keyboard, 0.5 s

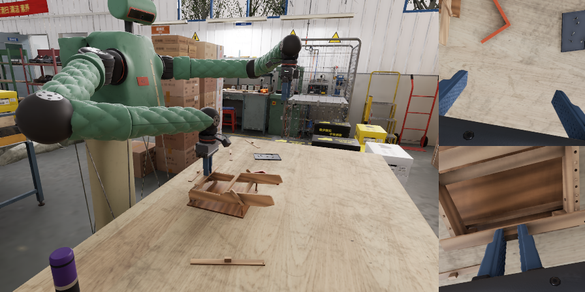R -36 389 926, 0 100 0, -36 0 -93, 17. L 295 113 1141, 0 100 0, 36 0 93, 110. Camera 1248, 1 29 96, 100 -3 0

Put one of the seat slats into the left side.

R> a1 f13 x17
